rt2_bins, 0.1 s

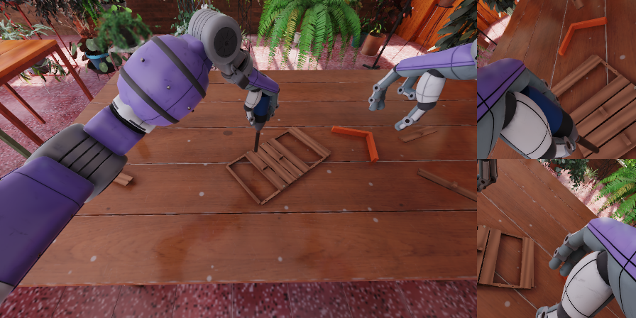R 485 -300 253, 0 0 -100, 98 21 0, 48, tips 15 15 124, 24 78 125, 6 78 125, -10 40 66. L 576 -59 173, 1 2 -100, -50 87 2, 27, tips 18 -26 124, 21 -69 125, 4 -67 124, -12 -64 122. Base. Head -1 50. Camera 183 -1 478, 64 -1 -77, -1 -100 0

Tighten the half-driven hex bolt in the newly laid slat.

0 128 128 128 128 128 128 129 128 128 128 128 128 128 128 128 128 128 128 128 116 119 127 128 128 128 225 128 128 128 128 128 128 128 128 128 128 128 128 128 128 128 128 128
